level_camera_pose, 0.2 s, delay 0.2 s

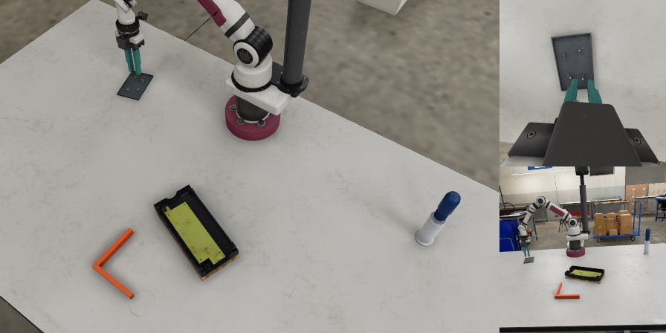R -379 1049 1104, -6 99 -13, -87 1 49, 18. Camera 1086, 0 83 56, 100 0 0
R405762526494599487413501549018

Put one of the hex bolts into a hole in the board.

R405763526494599487412501548011
